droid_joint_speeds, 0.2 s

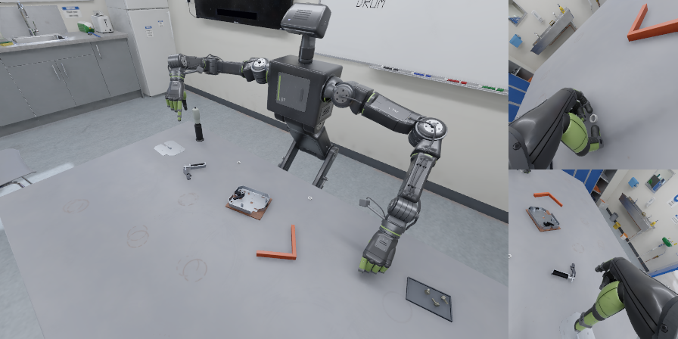R joints 60 80 -45 105 100 -71 -18, 443 -359 242, 0 1 -100, 76 65 0, 72, tips 15 -12 123, 16 106 124, 6 44 74, -10 40 67, -22 39 60. L joints 9 83 -37 81 93 -23 -10, 428 561 -4, 3 0 -100, -100 -1 -3, 14, tips 17 -26 106, 17 -68 108, 6 -43 74, -10 -40 66, -22 -39 59. Torso joints 378. Base. Camera 978 539 714, -59 -50 -63, -66 75 2

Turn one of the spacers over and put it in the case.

[0.00, 0.00, 0.00, 0.00, 0.00, 0.00, 0.00, 0.25, 0.000, 0.000, 0.000, 0.000, 0.000, 0.000, 0.000, 0.000, 0.000, 0.000, 0.000, 0.000, 0.000, 0.000, 0.000, 0.00, 0.01, 0.00, 0.01, 0.00, 0.00, 0.01, 0.90, 0.002, -0.026, -0.003, 0.004, 0.014, 0.000, 0.000, 0.000, 0.000, 0.000, 0.000, 0.000, 0.000, 0.000, 0.000, 0.000, 0.000, 0.000, 0.00]
